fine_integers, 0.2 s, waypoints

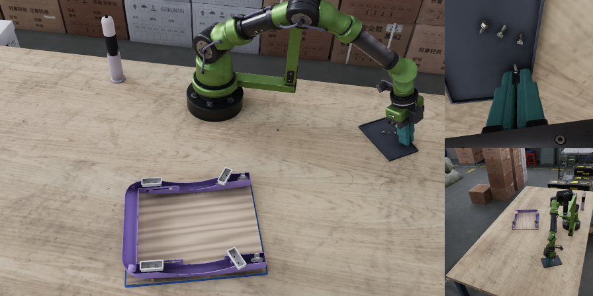R 77 551 25, 7 28 -96, -73 67 14, 6. Camera 1114 230 961, -69 -13 -71, -18 98 0
7724,55108,2471,-11644,27016,3464,630

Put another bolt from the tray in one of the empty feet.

8497,55590,3336,-10939,27214,2956,593
